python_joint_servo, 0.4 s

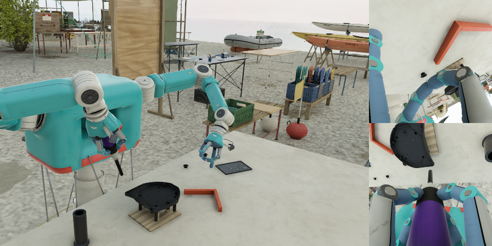R joints 93 75 -64 113 -49 80 35, 371 -181 310, -16 44 -88, -90 -43 -5, 28, tips 0 -22 120, 21 0 119, 0 20 119, -21 0 120. L joints 71 91 -91 112 -45 44 17, 395 306 99, 4 -64 -77, 99 14 -6, 0, tips 0 5 111, 81 0 119, 0 -6 111, -81 0 119. Torso joints 383. Base. Camera 1049 -732 675, -57 76 -32, 79 61 5
right.servo_j([1.620, 1.308, -1.122, 1.973, -0.859, 1.404, 0.602])
right.gripper.move(0.028)
right.move_thumb(0.000, -0.022, 0.120)
right.move_index(0.021, 0.000, 0.119)
right.move_middle(0.000, 0.020, 0.119)
right.move_ring(-0.021, 0.000, 0.120)
left.servo_j([1.245, 1.586, -1.580, 1.960, -0.780, 0.768, 0.292])
left.gripper.move(0.000)
left.move_thumb(0.000, 0.005, 0.111)
left.move_index(0.081, 0.000, 0.119)
left.move_middle(0.000, -0.006, 0.111)
left.move_ring(-0.081, 0.000, 0.119)
torso.move(0.383)
base.move(0.000, 0.000, 0.000)

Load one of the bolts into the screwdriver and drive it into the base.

right.servo_j([1.621, 1.269, -1.142, 1.896, -0.754, 1.283, 0.910])
right.gripper.move(0.013)
right.move_thumb(0.000, -0.001, 0.109)
right.move_index(-0.013, 0.006, 0.093)
right.move_middle(-0.001, -0.016, 0.090)
right.move_ring(0.014, 0.006, 0.093)
left.servo_j([1.139, 1.463, -1.467, 2.003, -0.611, 0.665, 0.116])
left.move_thumb(0.000, 0.002, 0.109)
left.move_middle(0.000, -0.001, 0.108)
left.move_ring(-0.082, 0.000, 0.119)
